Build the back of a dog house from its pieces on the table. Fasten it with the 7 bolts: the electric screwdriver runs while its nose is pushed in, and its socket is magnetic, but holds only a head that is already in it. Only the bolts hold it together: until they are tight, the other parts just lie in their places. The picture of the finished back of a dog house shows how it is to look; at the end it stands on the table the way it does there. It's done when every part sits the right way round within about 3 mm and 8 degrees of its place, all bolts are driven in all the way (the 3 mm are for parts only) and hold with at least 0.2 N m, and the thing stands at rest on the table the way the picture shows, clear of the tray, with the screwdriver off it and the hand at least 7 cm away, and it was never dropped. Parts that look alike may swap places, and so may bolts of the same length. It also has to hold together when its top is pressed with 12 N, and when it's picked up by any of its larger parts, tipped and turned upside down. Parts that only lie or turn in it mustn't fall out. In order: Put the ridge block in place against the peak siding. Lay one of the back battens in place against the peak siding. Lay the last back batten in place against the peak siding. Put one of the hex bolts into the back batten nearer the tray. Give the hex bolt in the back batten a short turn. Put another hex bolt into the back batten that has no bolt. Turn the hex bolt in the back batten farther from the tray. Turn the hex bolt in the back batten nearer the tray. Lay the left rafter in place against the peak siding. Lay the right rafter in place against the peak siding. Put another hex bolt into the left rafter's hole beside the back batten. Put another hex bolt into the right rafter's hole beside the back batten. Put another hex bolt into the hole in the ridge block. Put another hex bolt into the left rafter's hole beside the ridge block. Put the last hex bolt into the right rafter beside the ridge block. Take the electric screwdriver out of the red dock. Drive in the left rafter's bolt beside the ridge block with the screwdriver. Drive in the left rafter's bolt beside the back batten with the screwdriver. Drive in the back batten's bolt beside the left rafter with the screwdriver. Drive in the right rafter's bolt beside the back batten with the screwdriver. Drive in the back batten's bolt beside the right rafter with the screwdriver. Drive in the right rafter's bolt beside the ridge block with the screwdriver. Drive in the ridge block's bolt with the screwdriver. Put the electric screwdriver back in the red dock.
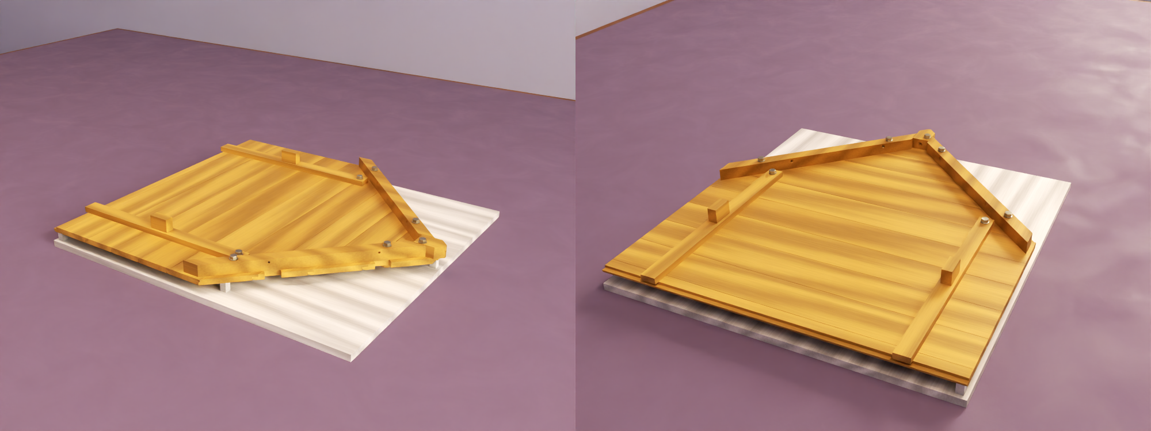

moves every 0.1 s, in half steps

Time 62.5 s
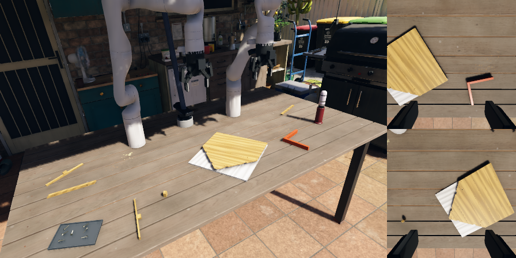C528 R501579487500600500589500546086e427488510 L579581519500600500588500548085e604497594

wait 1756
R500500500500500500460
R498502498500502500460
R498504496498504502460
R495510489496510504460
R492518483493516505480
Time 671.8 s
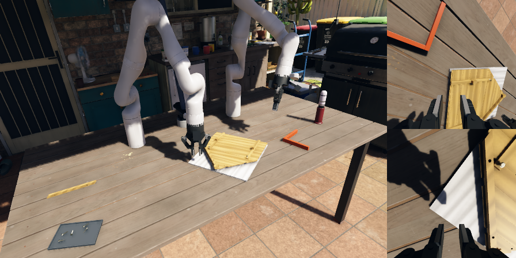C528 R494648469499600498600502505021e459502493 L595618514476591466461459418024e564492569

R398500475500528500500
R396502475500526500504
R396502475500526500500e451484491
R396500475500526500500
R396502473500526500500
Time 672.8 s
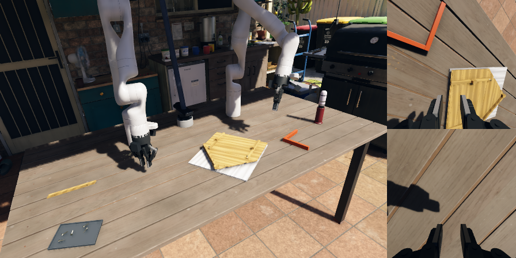C528 R442649455499600499592500460025e431496484 L595618514476591466461459418024e564492569

R396500475500526500500
R396500473500526500500
R396502475500528500500e454504481
R396504473500528500500
R396506473500526502500
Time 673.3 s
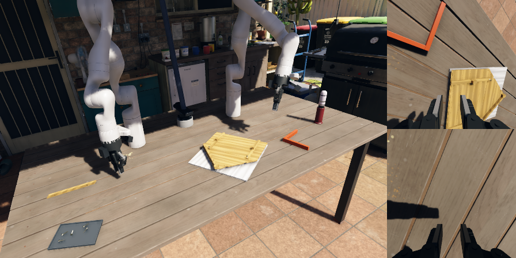C528 R411650447500600499577500436025e416496479 L595618514476591466461459418024e564492569

R396504473500526502500
R396502473500526500500
R396502473500526500500
R396502473500526500500e437514485
R396502475500526500500
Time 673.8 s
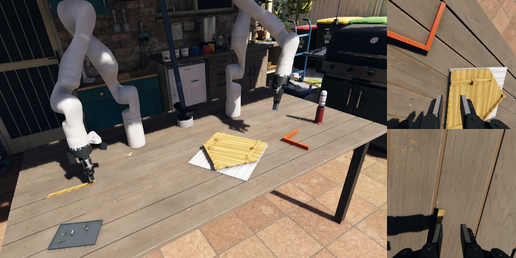C528 R383650439500600500559500419025e400500474 L595618514476591465461459418024e564492569

R396500473500526500500
R400502473500526500500
R410508476500524500500
R424514482500518500500
R447518486500512500500
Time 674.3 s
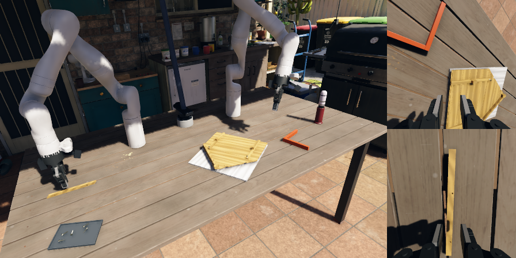C528 R359652432500600500541500409025e386506468 L595618514476591466461459418024e564492569

R471522491498508502500
R490522495
R498518500
R500510500500500500500
R502506502
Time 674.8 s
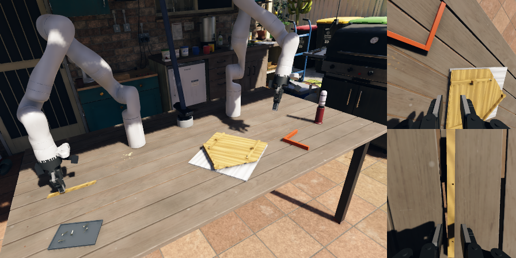C528 R357657432500600500539500408025e382510465 L595618514476591466461459418024e564492569

R500502500
hold
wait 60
R500502500
R500506500
R500510502
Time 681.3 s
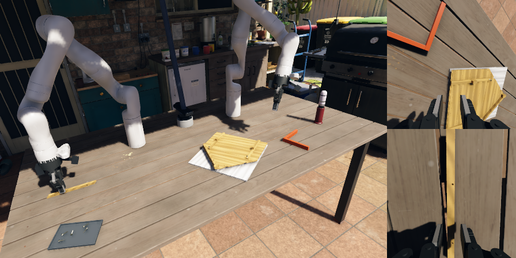C528 R357658432500600500539500408025e382510465 L595618514476591466461459418024e564492569

R500512502
R500512500
R500510500e488506499
R500506500
hold
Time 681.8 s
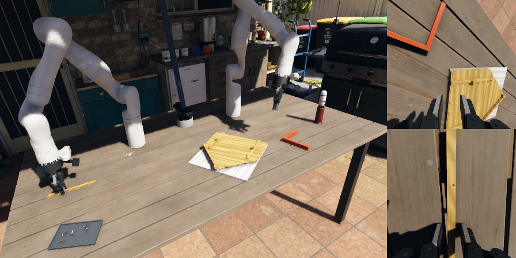C528 R357660432500600500539500408025e380511464 L595618514476591466461459418024e564492569

R500502500
R500502500500500500475
R500500500
hold
hold
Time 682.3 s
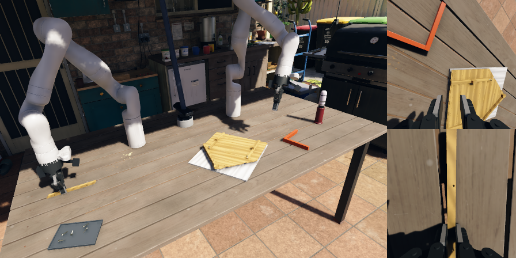C528 R357660432500600500539500408010e380512464 L595618514476591466461459418024e564492569

hold
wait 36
L500498500500500500504
R500496500 L498498498
R500488500 L493498493498502500500
R502472500 L476496483496510504500
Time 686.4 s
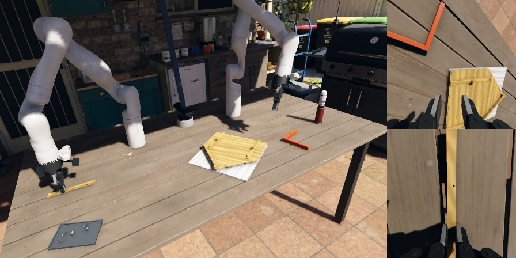C528 R357660432500600500539500408009e380511465 L595618514476591465461459418028e564492569

R504458500 L457490471495516508500
R516452500498498498500 L440486455493522511500
R532458501498498496500 L426482444491528513500
R556464504499496494500 L416482439488532515500
R578468504497494492500 L412482436488532517500e499518456
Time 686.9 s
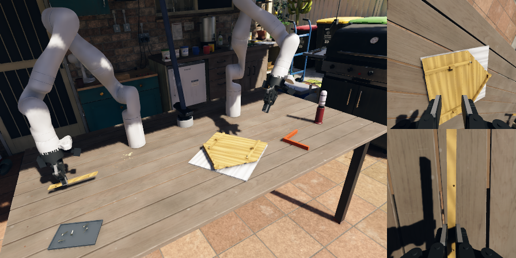C528 R364648432503600498541497409009e386504473 L578614501460585466448448432028e564493565

R592468504495492491500 L414482437488532517500
R598466504493492489500 L414480437488534517500
R602464505493492489500 L416480437488532517500
R600462505495492489500 L416480439488532517500
R600462505495490487500 L416480439488532517500
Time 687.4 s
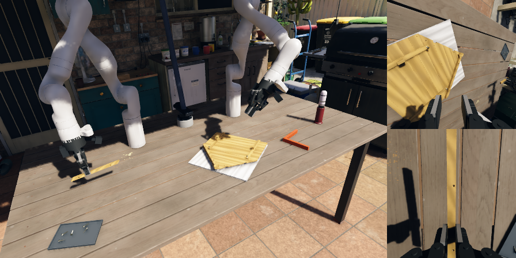C528 R387640434510599494546490412009e395496484 L557609486441576473440436452028e564499552

R600462503493490487500 L416480439488532517500e498534441
R602462505493492487500 L414480439488532517500
R604462503493492489500 L414482439488532517500
R602464505495492489500 L416482437488532517500
R600466505495492487500 L418482437488532517500
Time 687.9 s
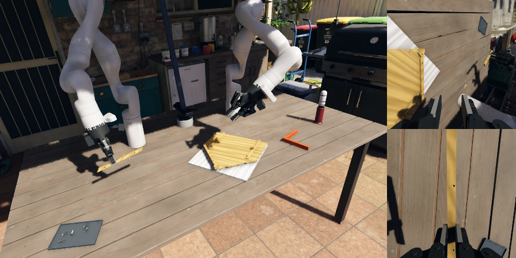C528 R415629435521597489551480417009e403491496 L534604470424564486439424479028e564510536

R600464505493492487500 L416480437488532517500
R600464505493492487500 L416482439488532517500e491568431
R592466504495492489500 L423484446490528515500
R582470503495492489500 L431486450491526513500
R580470501495492489500 L441486453491522513500
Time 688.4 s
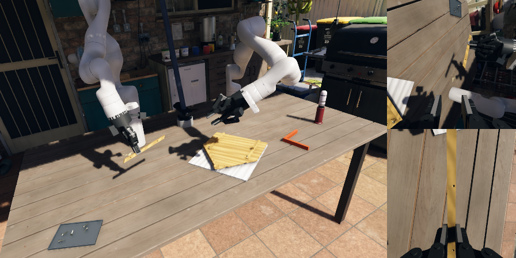C528 R441620436531594486555471422009e407489503 L513599454415553505448415503028e563528518

R588468503495492489500 L444488458493520511500
R596464504493492489500 L451490467495516510500
R600462505493492489500 L462498482495510508500
R592464504495492489500 L471508493498504504500
R578470504495494491500 L474512499
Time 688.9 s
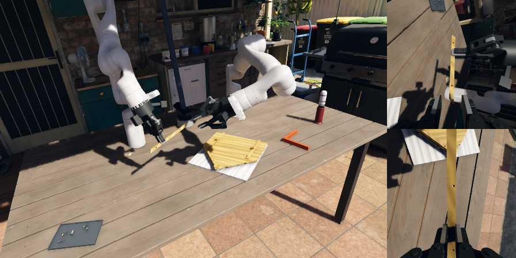C528 R468609438541590484558461428009e410488507 L500597445413546516456412516028e561543509

R560476500495496493500 L475514503
R545480497496498496500 L483512504
R532484497 L488506503
R528488497500498498500 L490502503
R525490495
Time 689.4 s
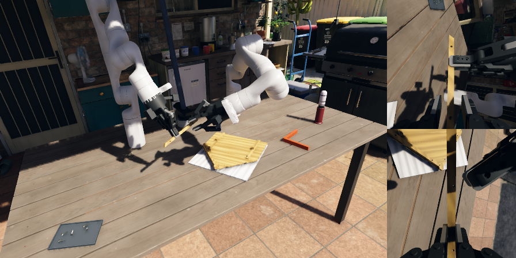C528 R480604438544588483558457430009e412488507 L495600446413546516456412516028e559542509

R521492496 L500502498
R514492498
hold
R502498500
R502500500
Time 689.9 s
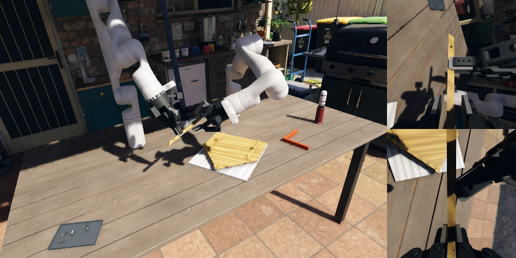C528 R483603437544588483558457431009e412488506 L495600446413546515456412516028e559542509

hold
hold
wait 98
L500502502498500502500
L502502502498500502472
hold
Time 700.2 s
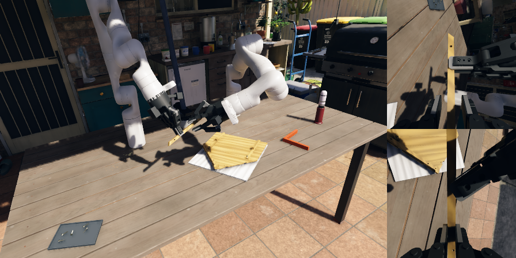C528 R484603437544588483558457431009e412488506 L495601447412546515457411516027e559542509

hold
hold
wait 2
R500500500500500500515
hold
hold
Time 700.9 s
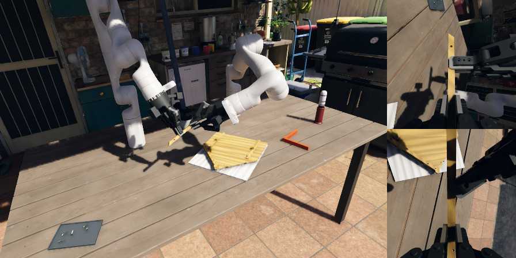C528 R484603437544588483558457431009e412488506 L495600446412546515457411516009e559542509

hold
hold
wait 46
R498498500
R496492502
R490480503
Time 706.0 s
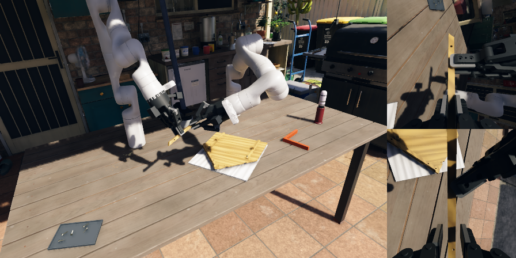C528 R483602437544588483558457431025e412488507 L495600446412546515457411516009e559542509

R483464506
R479460504500502500500 L500502500
R480468502500504500500 L502502500498500500500
R480486498502510502500 L510508503494504497500
R477500489502520502500 L521516506488506495500
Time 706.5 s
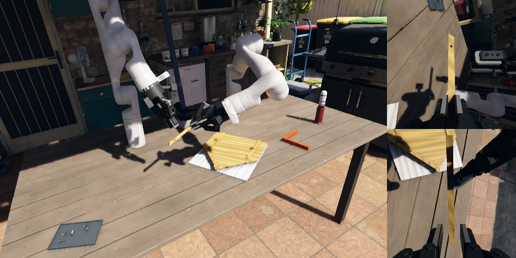C528 R478594438543588481555458428025e411487515 L496601447413547515456412519009e559542509

R472512483502528504500 L533526510483510492500
R468516478502532504500 L543534513477514491500e499490506
R466518478502536504488 L549538513473516489500
R464518476503538506500 L551540513471518489500
R464516476503536506500e512500499 L551540515471518489500
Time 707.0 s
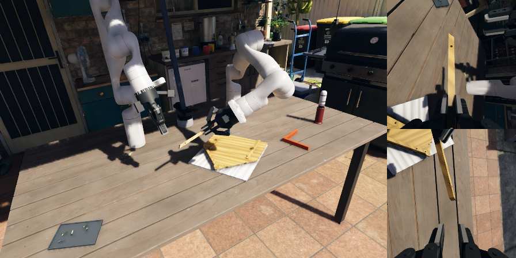C528 R470598432534590473535461415021e412487516 L506609449418555514453421540009e560538511

R466516476502536504500 L553540516471516489500
R464518478502538504500 L551540515473516487500
R466518476504536504500 L551540513473516487500
R466516478504536504500e518502486 L549540513473516489500
R466516476504536504500 L551540515473516489500
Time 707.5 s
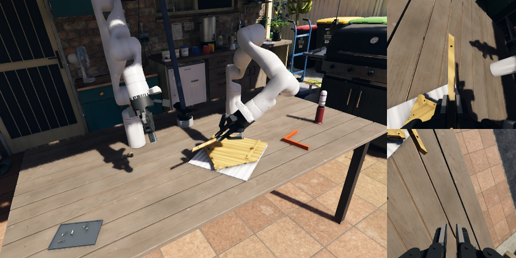C528 R460603425519592466503465406013e415487513 L521622453427568509455442568009e562533515

R466518478504536502500 L551540515471518487500
R464520476504538502500 L553540514469518487500
R464518476504538502500 L555544514471516487500
R464518476506538503500 L555542514471516489500e508482515
R462520478506538503500 L553542514469518489500
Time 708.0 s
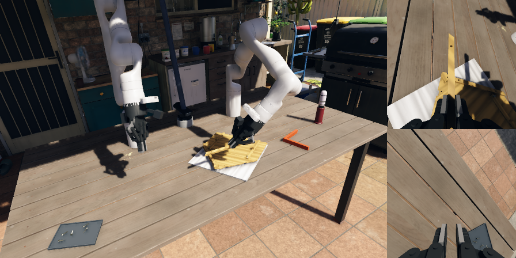C528 R451607418507594466474468409013e420488507 L534632457435576501462466586009e565527519

R464518476504538502500 L555540514469518487500
R464518476504538502500 L555540516471516487500e532482518
R464518478506538501500 L545538513475514489500e542486519
R464518478506538501500 L539534510479512492500
R462518476504538500500 L525532507485510494500
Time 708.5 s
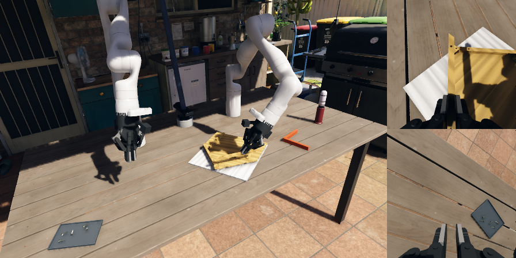C528 R439613411493596472441473424013e426491498 L549644460443581489475495597009e574524523

R464520476504538500500 L515532506490504495500
R464518476506538499500 L506530503496502498500
R464518476506538499500 L504528500
R464518476504538498500 L502522500
R466518476504538498500 L500518500
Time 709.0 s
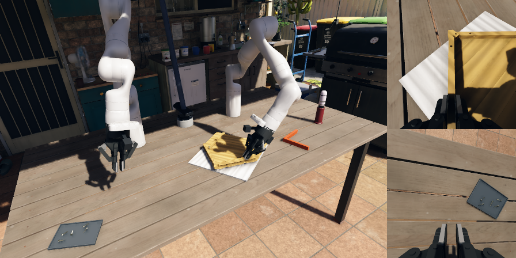C528 R429618405485597480417477449013e431495487 L551651461444582487477500597009e577527521

R464518476504538496500 L500510500
R464518478504538496500 L500506500
R464518478504538496500
R466518476504538496500
R464520476504538496500
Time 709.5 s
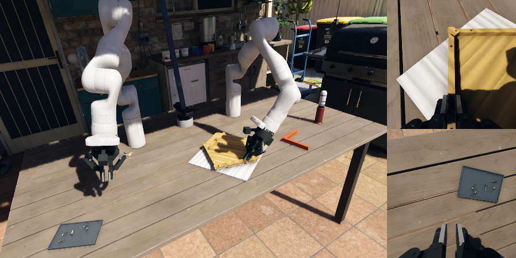C528 R418623399483598490404481481013e434501475 L551653461444582487477500597009e577528520

R466520476502536496500
R464518476502538496500
R466518478502538496500
R464520478503538494500
R466520476501538494500
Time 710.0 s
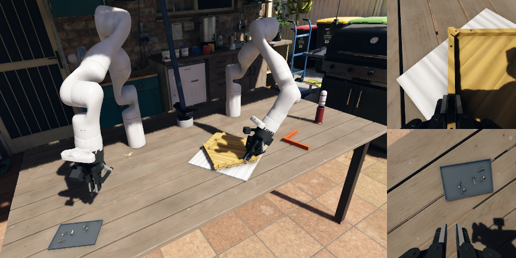C528 R410628394484599498402485512013e433509463 L551653461444582487477500597009e577528520

R464518476501538494500
R466518476501536494500
R464518476501538494500
R466518476501538494500
R466518476501538494500
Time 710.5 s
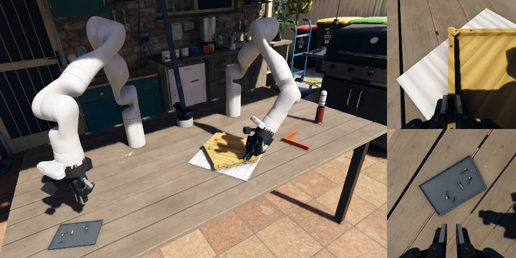C528 R399633387491599504413490549013e428516452 L551653461444582487477500597009e577528520

R464520476501538494500
R464518476499538494500
R464518476498538496500
R466518476498538496500
R468518477499538494500
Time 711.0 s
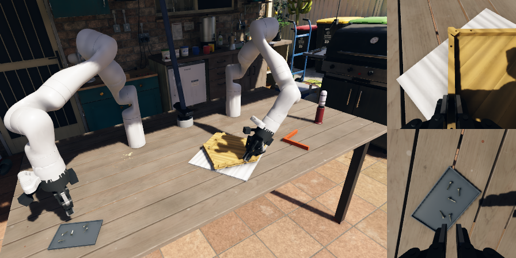C528 R391638382497600506433493574013e422525443 L551653461444582487477500597009e577528520

R464516476497538494500
R464518476496538496500
R466520476496536496500
R468518477496534496500
R472514479496530496500
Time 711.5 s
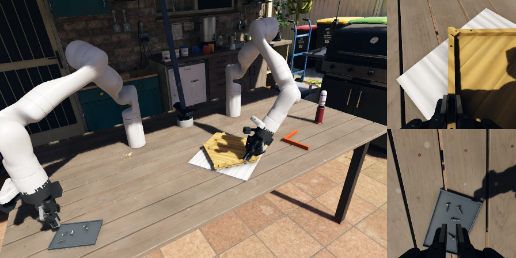C528 R382643377503600504463498593013e414532437 L551653461444582487477500597009e577528520

R480510484498524498500
R485506490498514500500
R492504495498506500500
hold
hold
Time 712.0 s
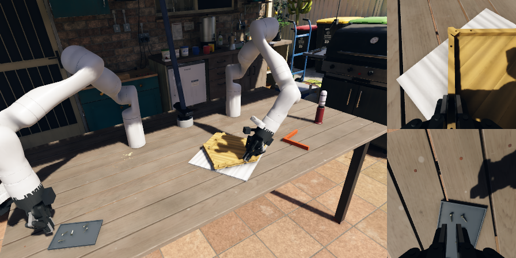C528 R378645374505600502477500597013e411535435 L551653461444582487477500597009e577528520

R500500500500500500500
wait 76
L498498502
L496500502
L496500502
L496502502
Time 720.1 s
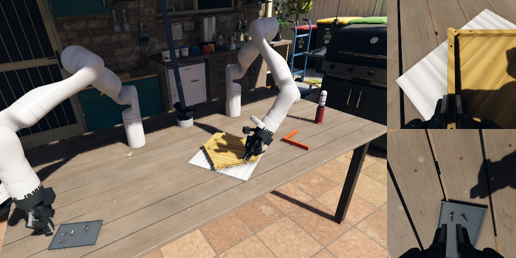C528 R378645374505600502477500597013e411535435 L550653461444582487477500597009e577528521

L496504502
L498504502
L500504502
L500504500
hold
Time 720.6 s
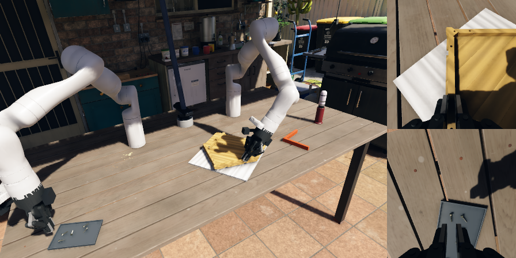C528 R378645374505600502477500597013e411535435 L550654462444582487477500597009e577528520

hold
hold
hold
hold
hold
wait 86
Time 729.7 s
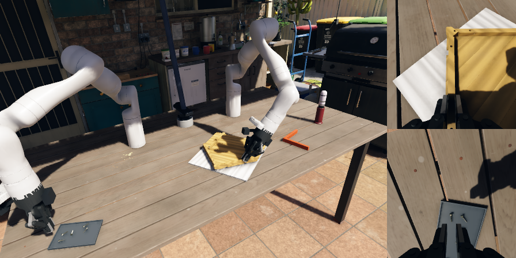C528 R378645374505600502477500597013e411535435 L550654462444582487477500597009e577528520

hold
hold
hold
hold
hold
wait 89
